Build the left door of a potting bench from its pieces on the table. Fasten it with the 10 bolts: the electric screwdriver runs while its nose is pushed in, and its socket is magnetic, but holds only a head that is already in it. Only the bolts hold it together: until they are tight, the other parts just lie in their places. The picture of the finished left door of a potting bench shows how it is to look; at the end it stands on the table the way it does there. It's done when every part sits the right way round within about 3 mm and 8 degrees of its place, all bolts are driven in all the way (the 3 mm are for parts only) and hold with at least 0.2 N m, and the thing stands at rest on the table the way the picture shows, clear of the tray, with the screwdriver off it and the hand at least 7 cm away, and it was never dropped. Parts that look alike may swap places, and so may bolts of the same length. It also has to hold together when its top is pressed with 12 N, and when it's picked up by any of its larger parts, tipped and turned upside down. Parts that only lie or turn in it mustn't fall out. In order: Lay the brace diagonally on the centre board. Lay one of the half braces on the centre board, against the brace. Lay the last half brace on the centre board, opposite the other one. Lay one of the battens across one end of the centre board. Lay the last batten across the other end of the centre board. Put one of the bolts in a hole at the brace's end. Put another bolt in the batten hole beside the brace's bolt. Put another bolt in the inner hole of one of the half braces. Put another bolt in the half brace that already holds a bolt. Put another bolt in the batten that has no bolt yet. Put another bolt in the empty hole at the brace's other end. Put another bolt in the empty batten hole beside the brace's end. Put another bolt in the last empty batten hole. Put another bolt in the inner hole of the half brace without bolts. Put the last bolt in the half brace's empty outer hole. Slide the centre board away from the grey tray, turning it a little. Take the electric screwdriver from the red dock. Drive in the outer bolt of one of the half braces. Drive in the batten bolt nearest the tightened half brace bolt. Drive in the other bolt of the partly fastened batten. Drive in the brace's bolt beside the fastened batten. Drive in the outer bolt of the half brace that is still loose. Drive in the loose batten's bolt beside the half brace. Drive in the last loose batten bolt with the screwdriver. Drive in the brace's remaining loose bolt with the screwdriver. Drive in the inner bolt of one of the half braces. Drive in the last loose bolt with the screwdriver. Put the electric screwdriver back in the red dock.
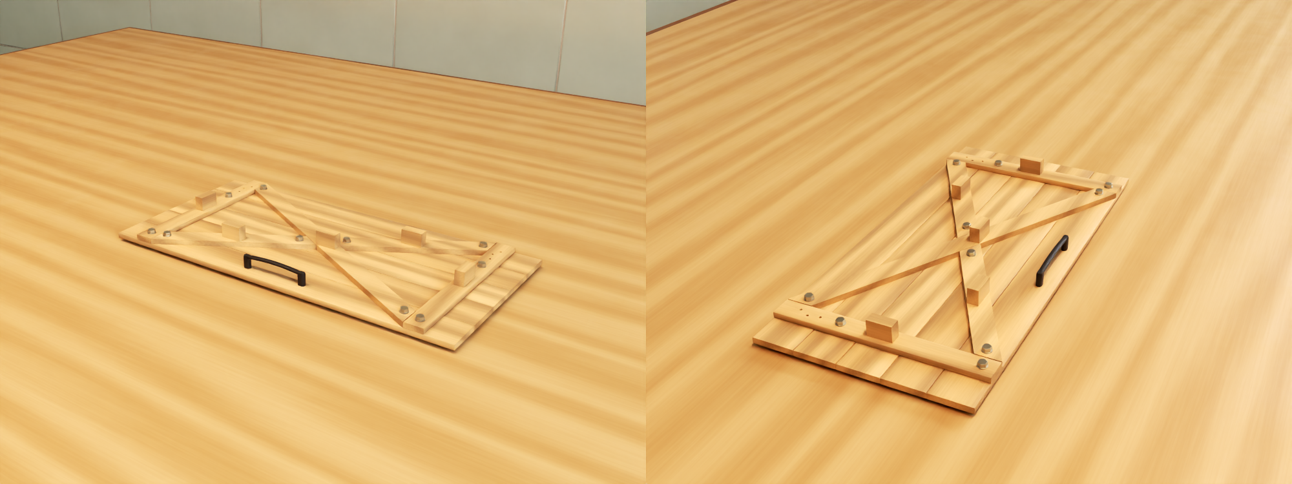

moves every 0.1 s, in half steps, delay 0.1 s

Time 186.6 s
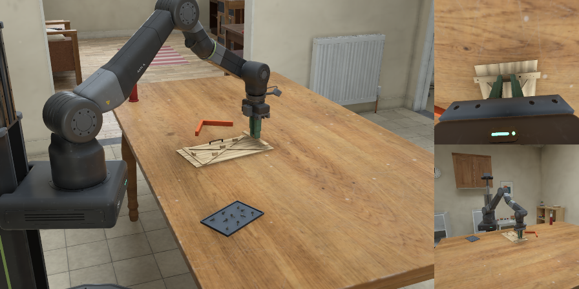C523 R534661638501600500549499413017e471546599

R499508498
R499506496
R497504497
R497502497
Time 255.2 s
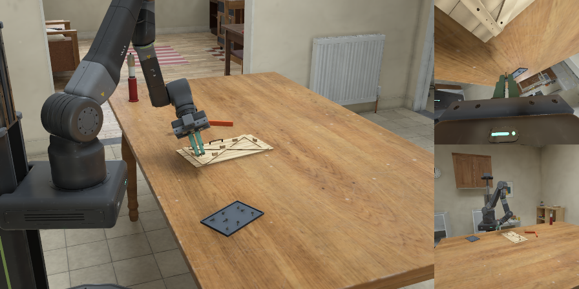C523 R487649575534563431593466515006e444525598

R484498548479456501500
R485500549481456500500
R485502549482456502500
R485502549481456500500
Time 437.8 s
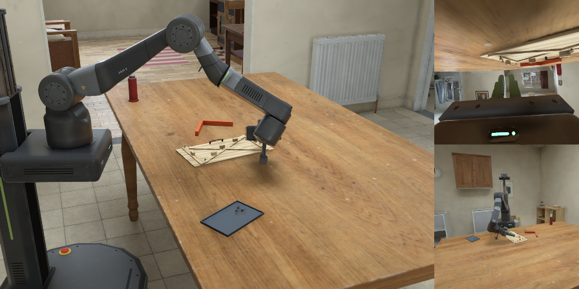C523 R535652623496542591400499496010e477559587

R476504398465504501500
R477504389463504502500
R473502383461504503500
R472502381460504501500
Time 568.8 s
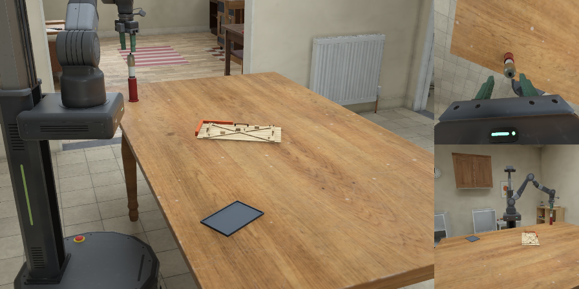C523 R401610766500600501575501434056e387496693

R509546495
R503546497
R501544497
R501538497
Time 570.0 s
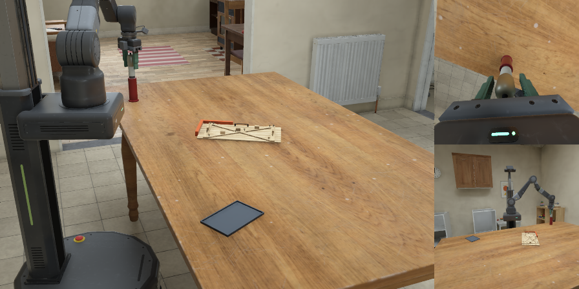C523 R403628765500600501575500434056e388504701

R501498497500500500460
R501498497500500500460
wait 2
R500498500500500500460
hold
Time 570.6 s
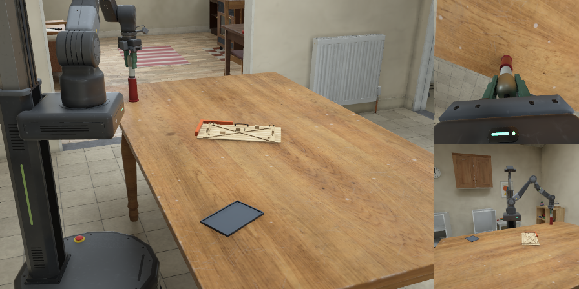C523 R403628765500600501575500434035e388503701

hold
R501500497
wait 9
R501498497
R502494499
R502486499
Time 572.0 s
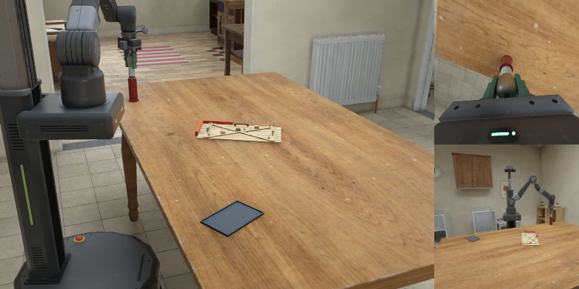C523 R402628765500600501575501434035e388503701

R504472499
R503454497
R502438495
R501426496
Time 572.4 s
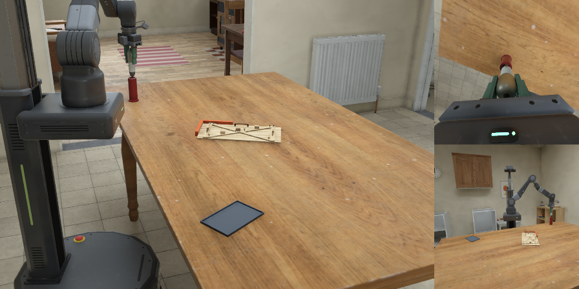C523 R403622765500600500575500434035e388501699

R500416500
R500414500
R501414496
R508422487
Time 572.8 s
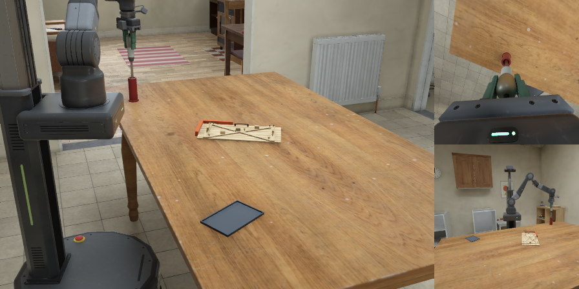C523 R403604765500600501575500434035e388494691

R520434472
R533450455
R544468436500504500500
R555486426500508500500
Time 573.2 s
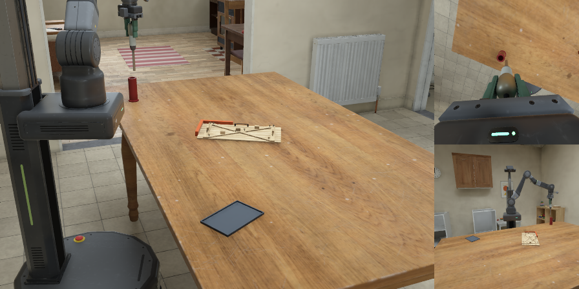C523 R407593759500600501575500434035e390487681

R564498421500514500500
R570508419500518500500
R569512417499524498500
R566516416499528498500
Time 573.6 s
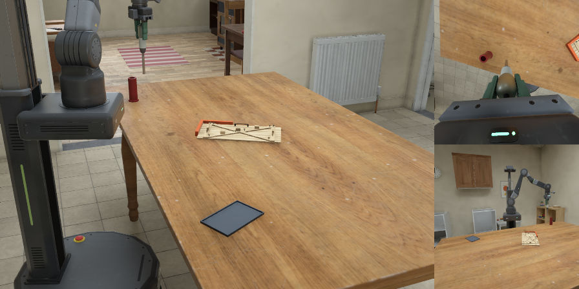C523 R422593741500600501567501426035e395481670

R563516413500528500500
R563518413500528500500
R566516414500528500500
R566516416497528499500
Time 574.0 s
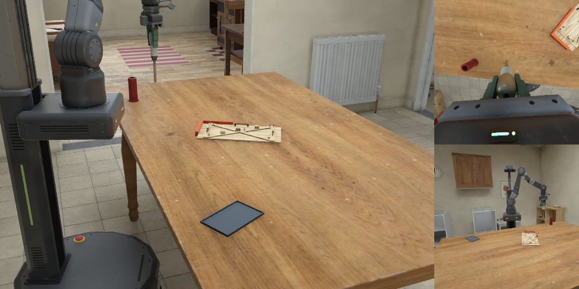C523 R436597723500600501550501413035e400478662

R566516416499528498500
R565516417500528500500
R563512413500528500500
R563512413499528498500
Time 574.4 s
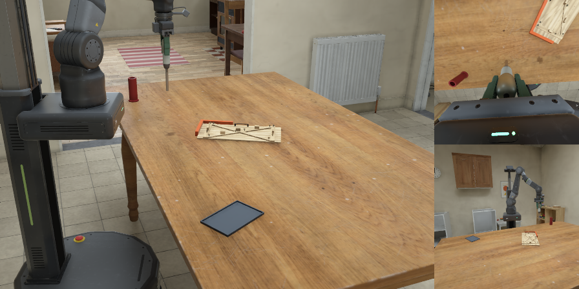C523 R450601705500600501531501405035e406477657

R565514412499528498500
R566516414498528501500
R565514412498528501500
R565512412499528498500
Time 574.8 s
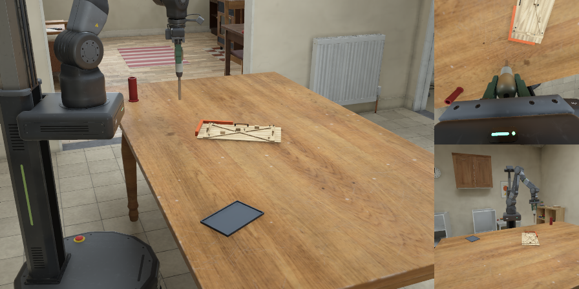C523 R464604687500600501510501401035e412477652

R565514412499528498500
R565516412499528498500
R566516414499528498500
R565516417499528498500
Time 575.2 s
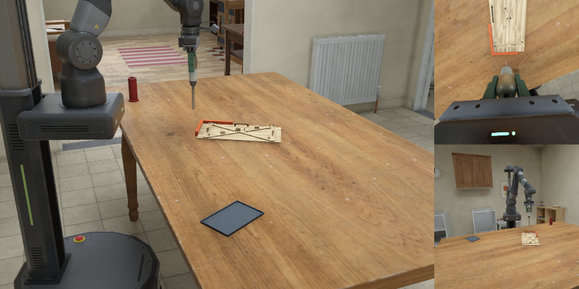C523 R478608668501600501489501401035e421478648

R560516421498526501500
R550518430498522501500
R538526445499518498500
R525532462499512498500
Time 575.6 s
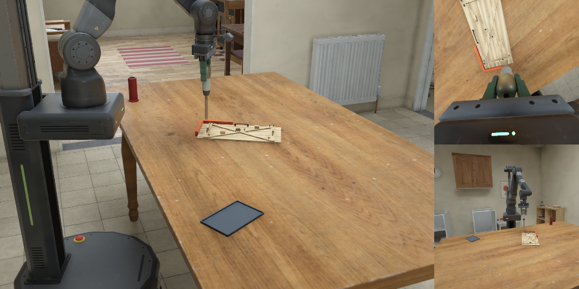C523 R490612652500600500471500404035e432481644

R512534479
R504528492
R499518498
R500510500
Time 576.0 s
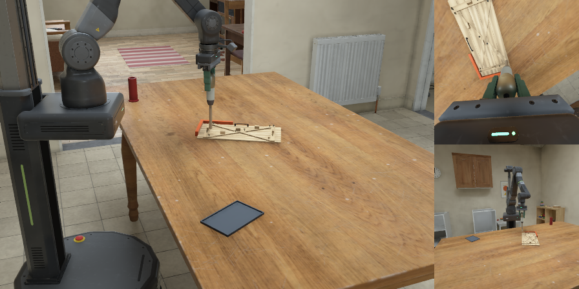C523 R493619649501600500468500405035e439485644

hold
hold
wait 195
R496500499
R492504503
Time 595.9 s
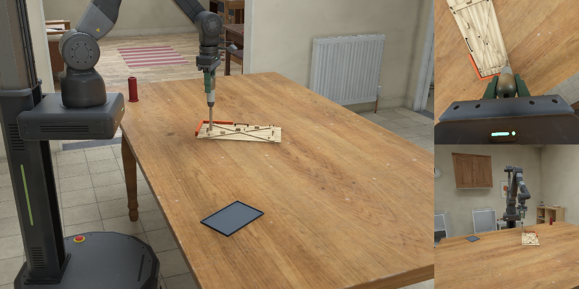C523 R493621649501600500468500405035e441485644

R491506503
R492504503
R492504503499500498500
R492506503
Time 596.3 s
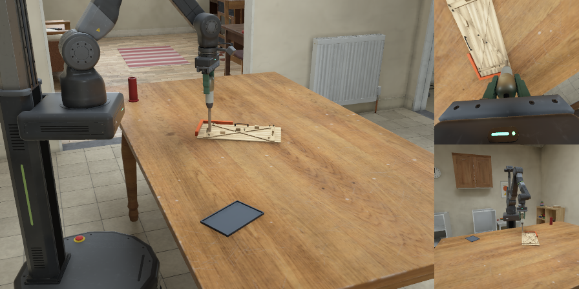C523 R492622649501600500468500405035e441486645

R492506503
R494506502
R496506499
R497504499
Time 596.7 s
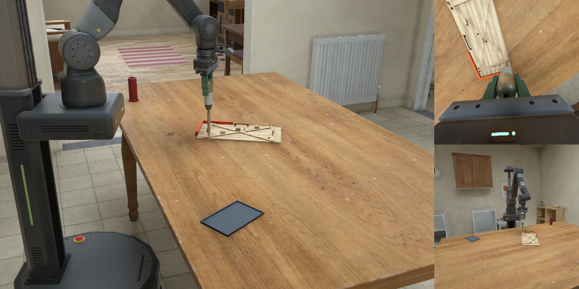C523 R491624650502600500468500405035e441486646

R497502499
R497502499
R497502499
R497504499
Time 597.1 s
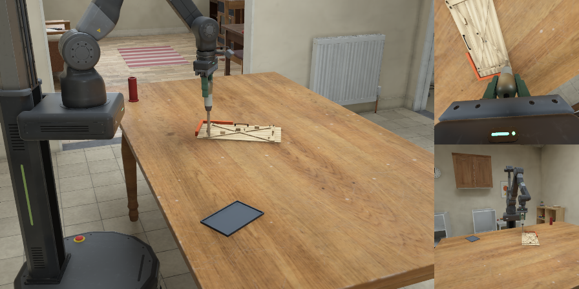C523 R491625650502600500468500405035e442487647

R498506501500502500500
R498508501
R498508501
R499508498
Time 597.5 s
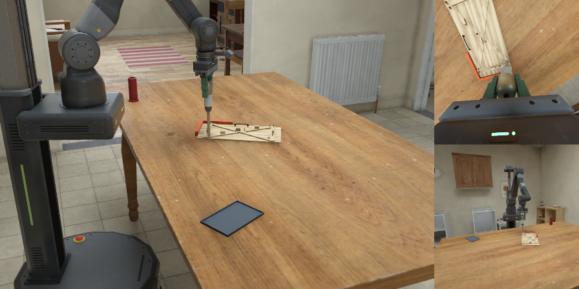C523 R491626650502600499467500406035e443487647

R497508499
R497506499
hold
hold
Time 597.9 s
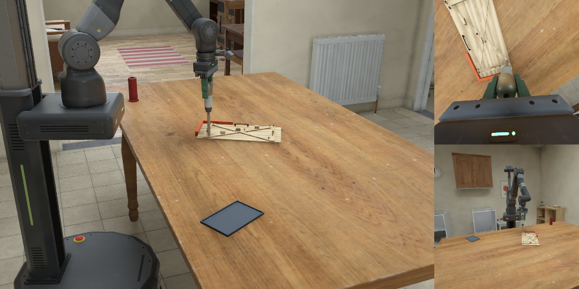C523 R491626650502600500467500406035e443488647

R497506499
R500506500
R500506500
hold
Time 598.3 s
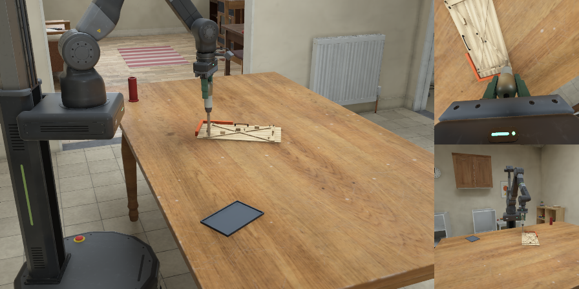C523 R491627650502600500467500406035e443488647

R497506499
hold
R498508501
hold
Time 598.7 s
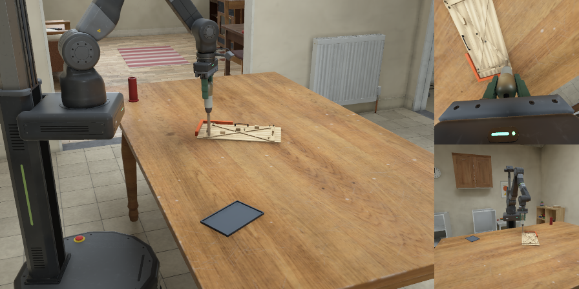C523 R491627650502600499467500406035e444488648

hold
R497508499
hold
hold
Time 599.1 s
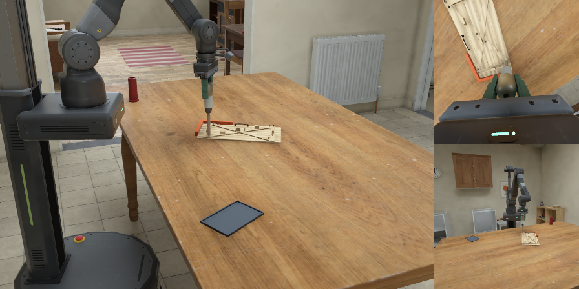C523 R491627651502600499467500406035e444488648

R499508498
hold
R497508499
R497510499
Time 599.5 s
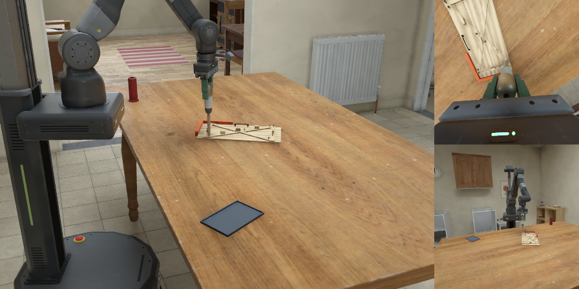C523 R491627650502600500467500406035e444488648

hold
hold
R497512499
hold
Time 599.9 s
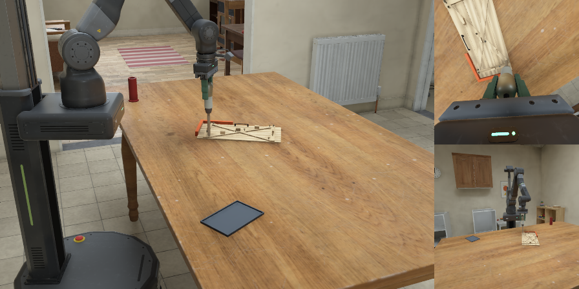C523 R491627650502600500467500406035e444488648

hold
R499512498
hold
R499514498
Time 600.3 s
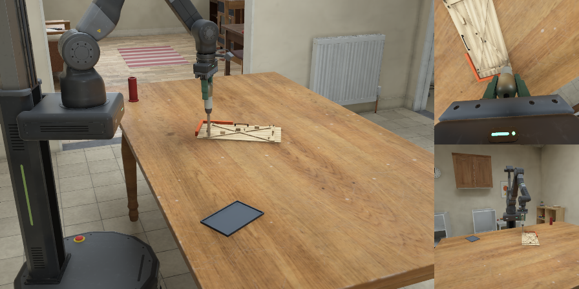C523 R491628650502600500467500406035e444489648

hold
hold
R499514498
R497516499
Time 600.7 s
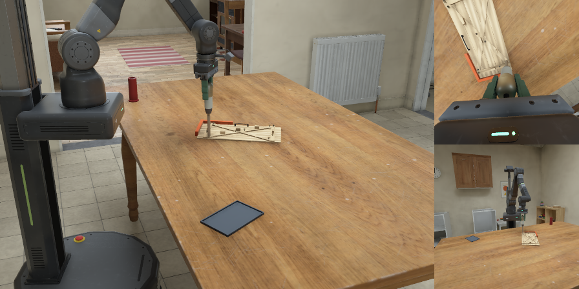C523 R491628650502600500467500406035e445489648

hold
R497518499
hold
hold
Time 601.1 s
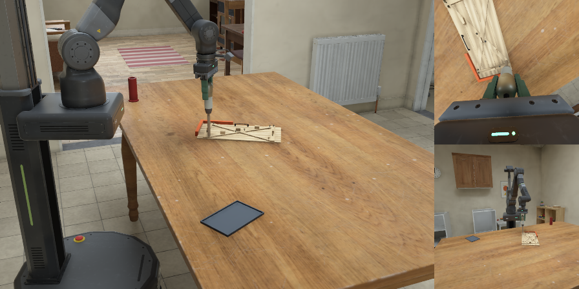C523 R491628650502600500467500406035e445489648

hold
hold
hold
hold
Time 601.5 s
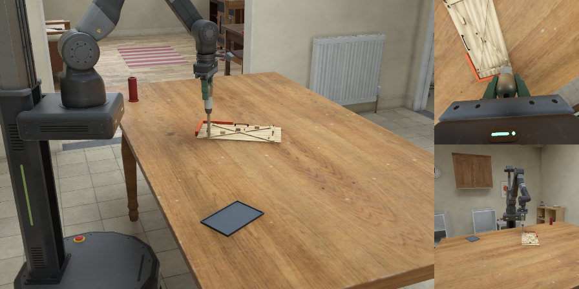C523 R491628650502600500467500406035e444489648

hold
hold
hold
R497514499
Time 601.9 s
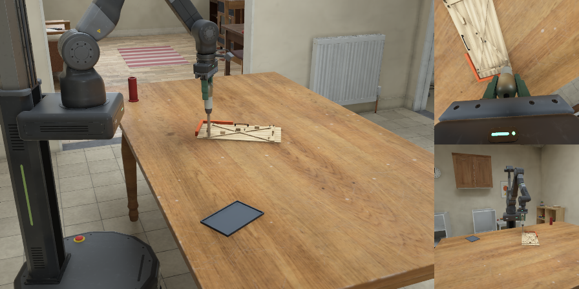C523 R491628650502600500467500406035e444489648

R497508499
R502504499499500503500
R510502503497500510500
R519502506494500515500
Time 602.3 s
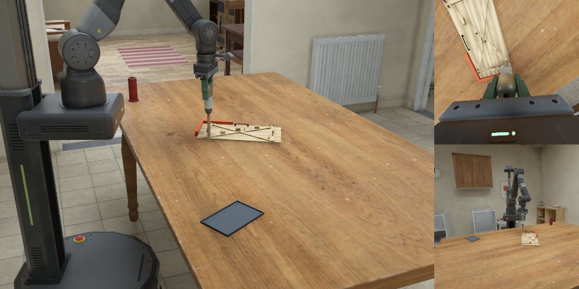C523 R491627650501600499467500406035e444489648

R527504512493500522500
R532508514489500525500
R532508512489500523500
R531510511490500520500
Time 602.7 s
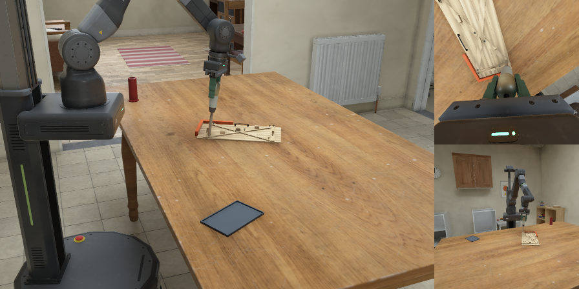C523 R497627653485599493468488406035e452495651

R530510509492500520500
R525512506493500517500
R519510506494500513500
R510506503496498506500
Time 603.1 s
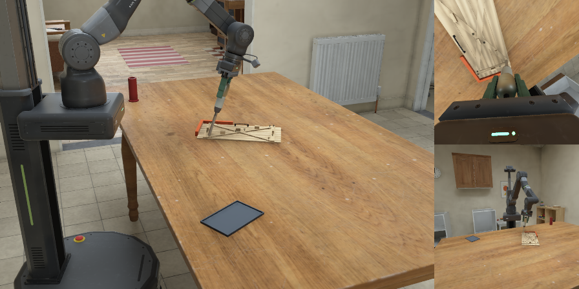C523 R503628655470595487471478407035e461504654

R503500501
R499494498
R499492496
R495484498501500496500
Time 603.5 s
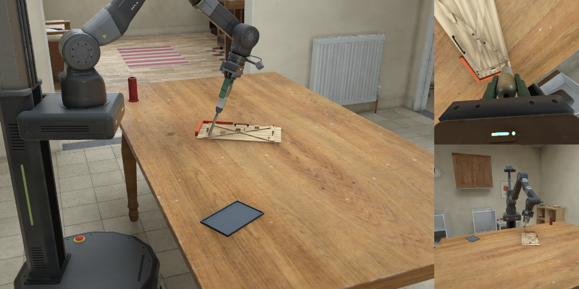C523 R505629656465593485472474407035e463506655

R489478499502500495500
R482476502505500490500
R474478505507500483500
R466478505509500476500
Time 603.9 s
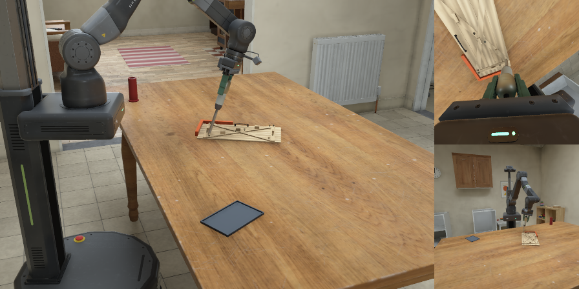C523 R503625656470594487471478407035e459502654

R458480508511500471500
R458484508512500473500
R461490505512500475500
R470494504509500478500
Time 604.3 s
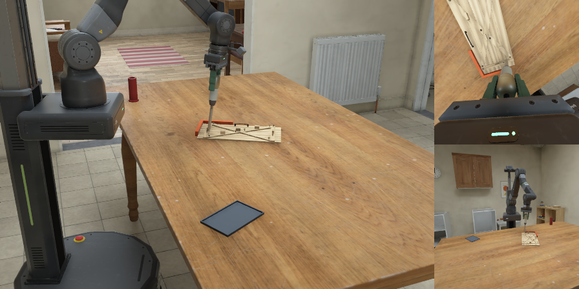C523 R495622658489599494468491406035e446490651

R475498502507500483500
R485502501
R494504500501500497500
R498504501
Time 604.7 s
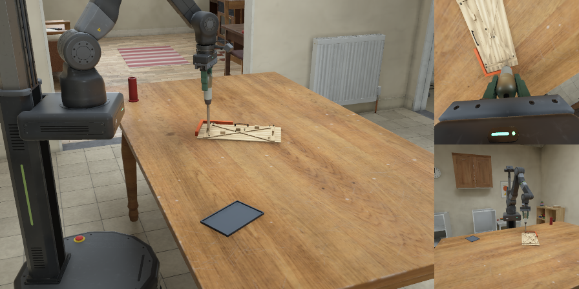C523 R490622659502600500468500405035e439486650

hold
hold
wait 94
R500498500501500502500
R503500501498500505500
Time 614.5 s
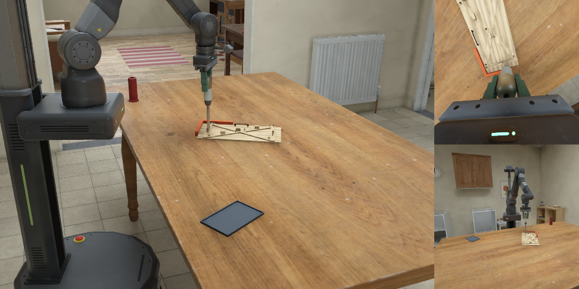C523 R490623659502600500468500405035e439486650

R505500502496500508500
R506500504497500510500
R506500504499500509500
R506502504498500507500
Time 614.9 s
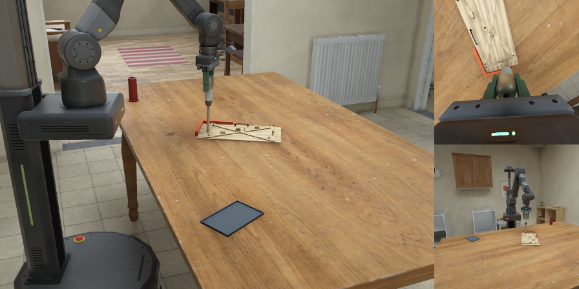C523 R491623660496600498468496405035e442488651

R505502502498500505500
R507500502498500505500
R507500502498500507500
R504502501
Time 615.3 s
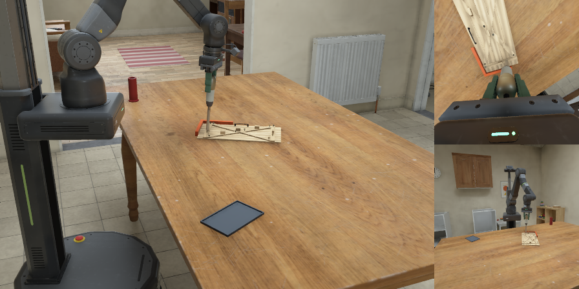C523 R493624661491600496468493405035e445491653

R501502497499500503500
R499502496
R497502499
R497502499
